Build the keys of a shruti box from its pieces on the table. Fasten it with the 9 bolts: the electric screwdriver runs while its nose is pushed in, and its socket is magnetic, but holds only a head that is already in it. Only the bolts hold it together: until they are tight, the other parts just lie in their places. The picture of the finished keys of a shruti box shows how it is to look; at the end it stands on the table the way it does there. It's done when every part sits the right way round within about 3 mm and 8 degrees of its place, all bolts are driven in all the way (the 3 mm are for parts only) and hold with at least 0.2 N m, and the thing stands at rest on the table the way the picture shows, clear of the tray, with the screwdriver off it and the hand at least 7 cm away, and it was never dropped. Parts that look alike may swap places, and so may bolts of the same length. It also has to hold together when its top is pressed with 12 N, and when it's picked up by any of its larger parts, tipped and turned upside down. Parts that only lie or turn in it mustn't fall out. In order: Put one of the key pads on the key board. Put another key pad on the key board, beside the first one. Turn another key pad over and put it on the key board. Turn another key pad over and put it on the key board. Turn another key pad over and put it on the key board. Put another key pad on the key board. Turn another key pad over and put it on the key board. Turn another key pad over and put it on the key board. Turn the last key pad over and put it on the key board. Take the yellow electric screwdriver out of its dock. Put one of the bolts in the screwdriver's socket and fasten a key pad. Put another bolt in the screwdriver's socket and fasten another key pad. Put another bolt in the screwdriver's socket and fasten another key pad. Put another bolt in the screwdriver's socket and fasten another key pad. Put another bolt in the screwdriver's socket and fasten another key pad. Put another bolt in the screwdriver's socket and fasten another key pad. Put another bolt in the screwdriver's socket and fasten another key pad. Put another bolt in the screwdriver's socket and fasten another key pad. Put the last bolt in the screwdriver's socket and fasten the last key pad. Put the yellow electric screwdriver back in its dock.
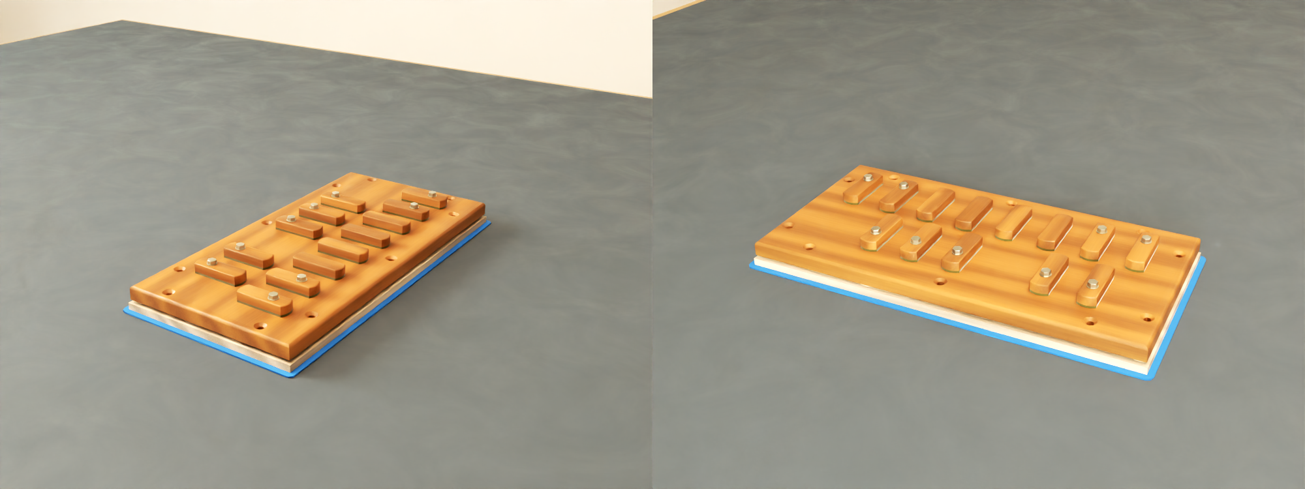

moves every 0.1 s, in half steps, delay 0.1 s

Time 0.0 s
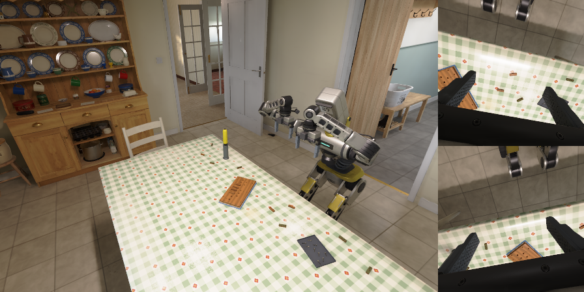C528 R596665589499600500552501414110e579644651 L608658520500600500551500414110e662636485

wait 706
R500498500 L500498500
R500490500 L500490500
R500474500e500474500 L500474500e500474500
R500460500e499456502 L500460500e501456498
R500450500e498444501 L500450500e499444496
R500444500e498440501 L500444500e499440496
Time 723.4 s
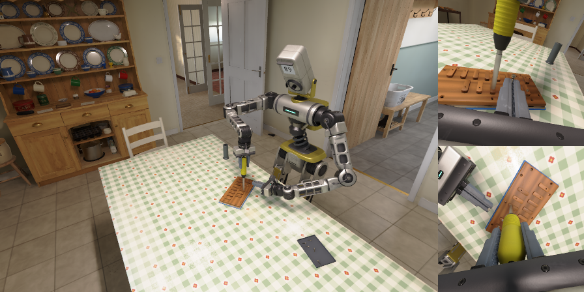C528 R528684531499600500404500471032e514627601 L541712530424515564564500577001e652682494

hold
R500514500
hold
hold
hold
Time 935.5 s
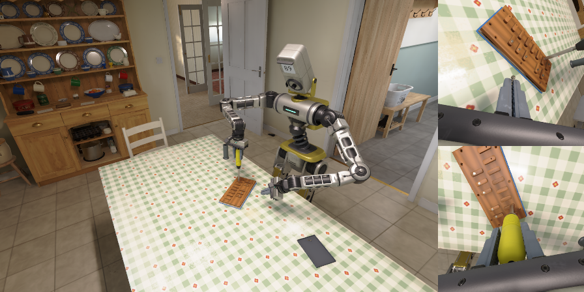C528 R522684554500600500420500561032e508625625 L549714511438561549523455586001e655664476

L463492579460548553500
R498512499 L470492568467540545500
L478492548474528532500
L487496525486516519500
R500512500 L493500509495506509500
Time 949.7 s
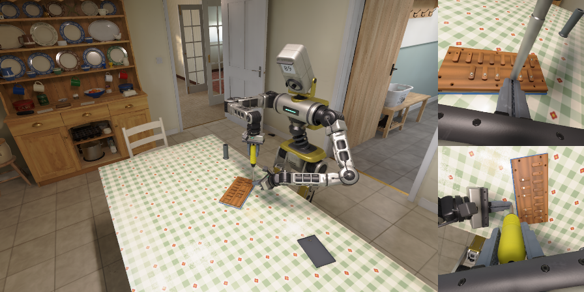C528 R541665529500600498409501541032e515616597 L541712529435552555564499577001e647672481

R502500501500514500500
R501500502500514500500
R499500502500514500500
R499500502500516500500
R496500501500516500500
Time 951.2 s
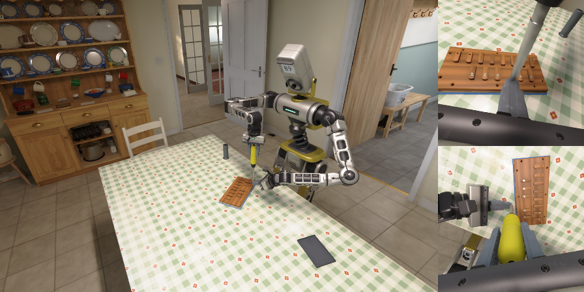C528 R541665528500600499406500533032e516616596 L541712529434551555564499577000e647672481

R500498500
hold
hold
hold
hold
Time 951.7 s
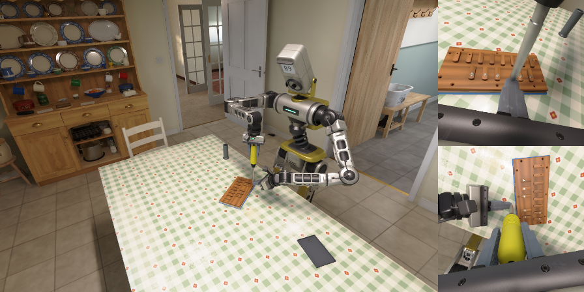C528 R541665528500600499406500534032e515616596 L541712529435551556564499577000e647672481

hold
hold
hold
hold
hold
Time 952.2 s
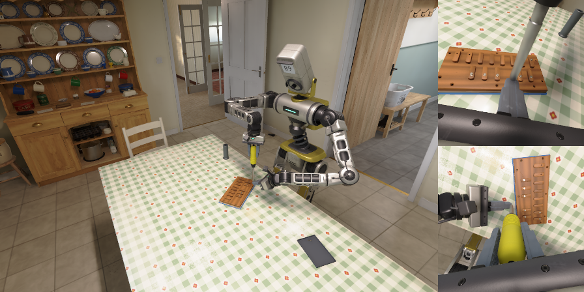C528 R541666528500600499406500534032e516616596 L541712529434551555564499577000e647672481

hold
hold
hold
hold
hold
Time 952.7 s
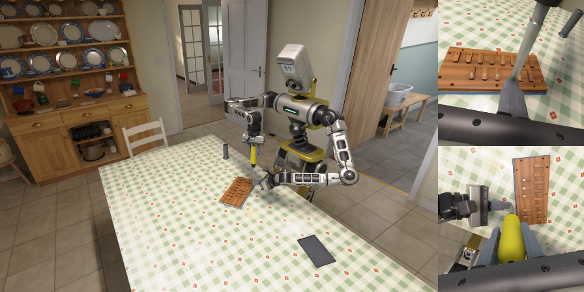C528 R541666528500600499406500534032e516616596 L541712529434551555564499577000e647672481

hold
hold
hold
hold
hold
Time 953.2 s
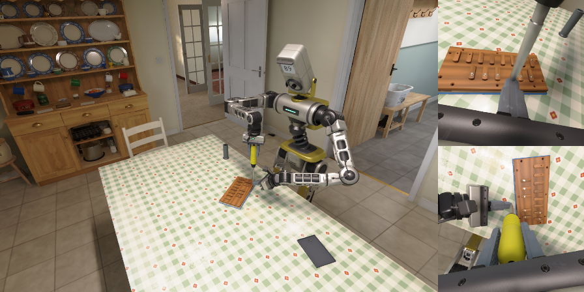C528 R541665528500600499406500534032e515616596 L541712529435551555564499577000e647672481

hold
hold
hold
hold
R500498500498500501500
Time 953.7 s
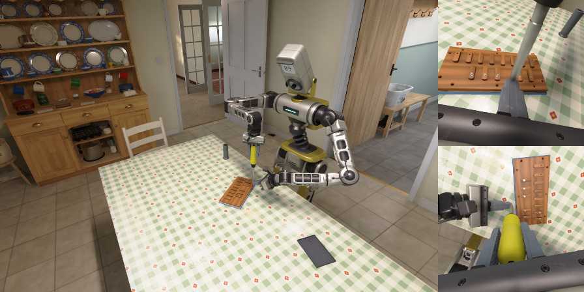C528 R541666528500600499406500534032e516616596 L541712529434551555564499577000e647672481

hold
hold
hold
hold
hold
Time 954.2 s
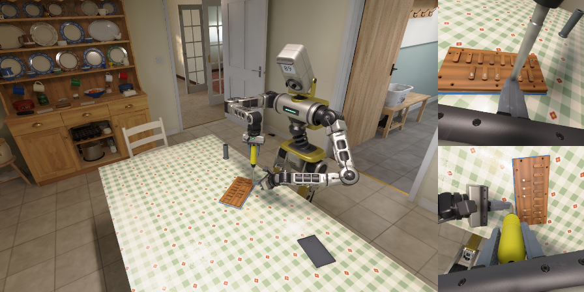C528 R541666529500600499406500534032e515616596 L541711529434551555564499577000e647672481

hold
hold
hold
hold
hold
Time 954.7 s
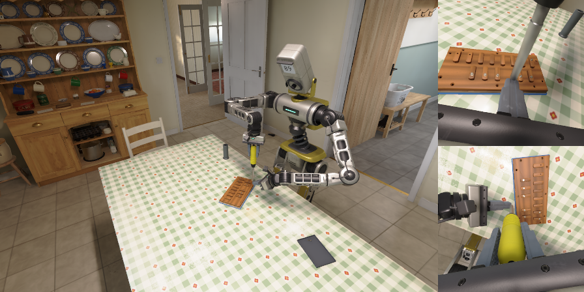C528 R541666529499600499406500534032e515616596 L541712529434551555564499577000e647672481

hold
hold
hold
hold
hold
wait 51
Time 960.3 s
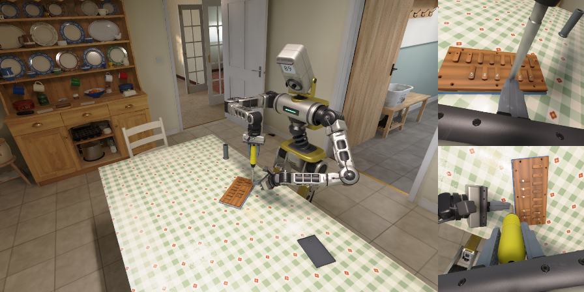C528 R541666529499600499406499534032e516616596 L541712529434551555564499577000e647672481

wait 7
L499502502500500500515
hold
R502498501
L501500498
L505496495
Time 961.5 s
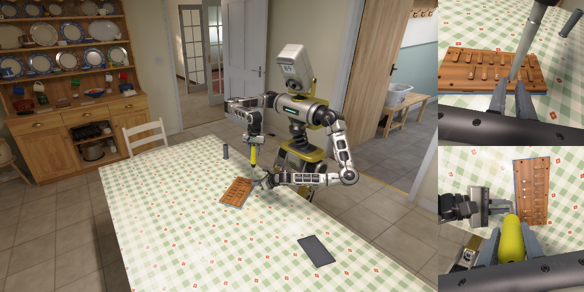C528 R541666528500600498406500534032e515616596 L541712529434551556564499577015e647672481

L515488485
R492500500 L526486474507492491500
R476504495 L533490457518480474500
R455510491 L538498446530466461500
R429516486 L541504437536456454500
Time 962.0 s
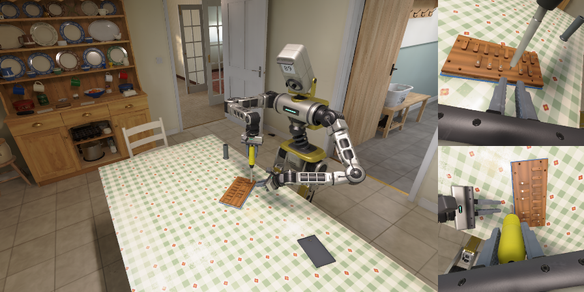C528 R537666528500600498406500534032e515617597 L547709522436555553555485582015e652668478

R411518483 L542508433539452451500
R405518483500500500500 L538508432541448449500
R406516486 L538508432541446449500
R412518488 L538508432539444451500
R429520488 L538510434536442452500
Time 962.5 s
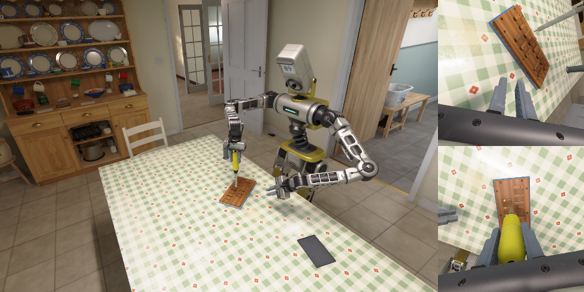C528 R513672524500600499406501534032e515619596 L558711503440565546496440580015e661658474

R459526492 L538512434535440456500
R483522495 L538510434535438458500
L540510432535436458500
L540508432534434460500
R502498499 L538508434534434462500
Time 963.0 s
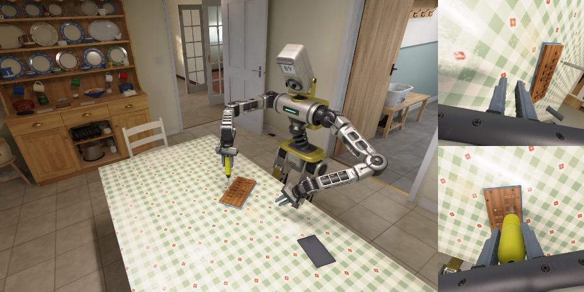C528 R505677522500600498406500534032e516622594 L569714485445576536433435536015e667649471

L538508432531432463500
L539508430529430465500
L541508430528430466500
L541508430528428468500
L539508430527426470500
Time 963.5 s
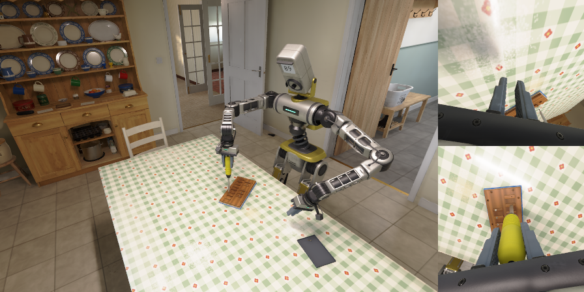C528 R506677522500600498406500534032e516622594 L580717467452584525414461468015e670642469

L538508432527426472500
L540508432524424474500
L540506432522424475500
L535510437519430478500
L529522450513444483500
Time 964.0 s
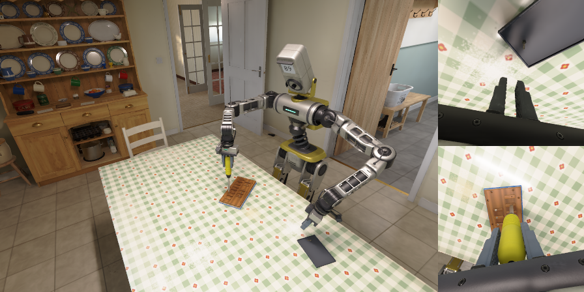C528 R506677522500600498406500534032e516622594 L591718448461591514452493413015e671638468

L521532469509462490500
L510536486504482495500
L505530495501494498500
L500516500
hold
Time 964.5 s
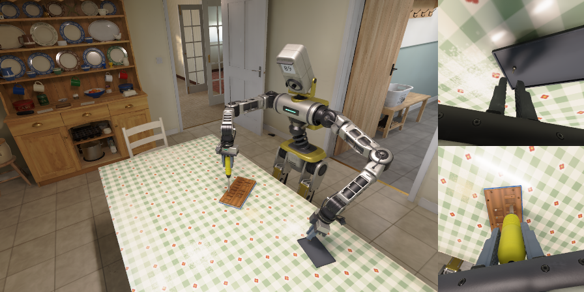C528 R506677522500600498406500534032e516622594 L594726442464593510474501403015e669642469

hold
hold
hold
hold
hold
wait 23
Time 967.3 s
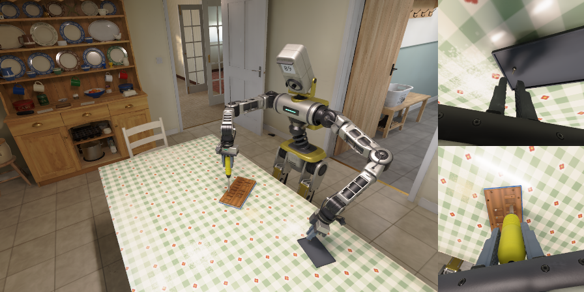C528 R506677522500600498406500534032e516622594 L594726442464593510474500404015e669642469

hold
hold
hold
hold
hold
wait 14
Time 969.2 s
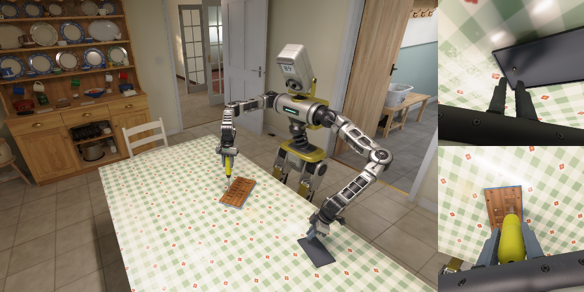C528 R506677522500600498406500534032e516622594 L594726442464593510474500404015e669642469

hold
hold
hold
hold
hold
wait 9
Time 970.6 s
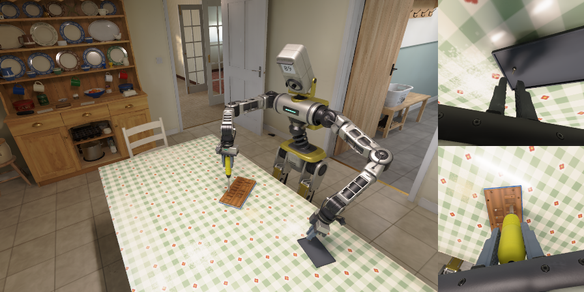C528 R506677522500600498406500534032e516622594 L594726442464593510474500404015e669642469

hold
hold
hold
hold
hold
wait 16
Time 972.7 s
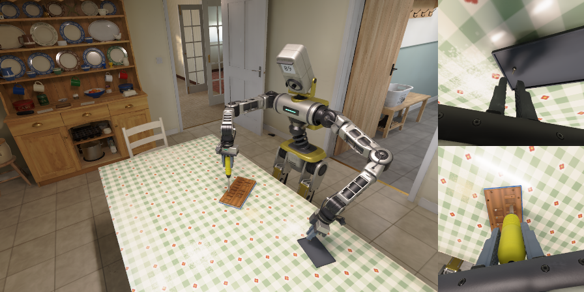C528 R506677522500600498406500534032e516622594 L594726442464593510474500404015e669642469

hold
hold
hold
hold
hold
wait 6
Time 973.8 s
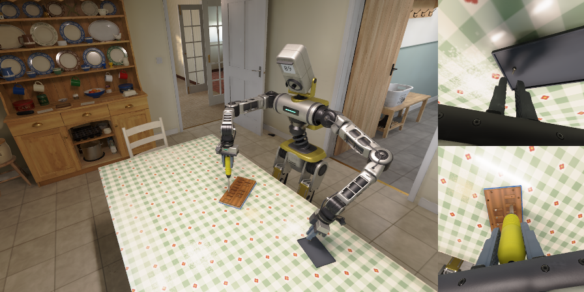C528 R506677522500600498406500534032e516622594 L594726442464593510474500404015e669642469

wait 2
R499500502 L500504500500500500493
R499504504 L500516500
R499508504 L500522500
R499510504 L500516500
R499508504 L500508500
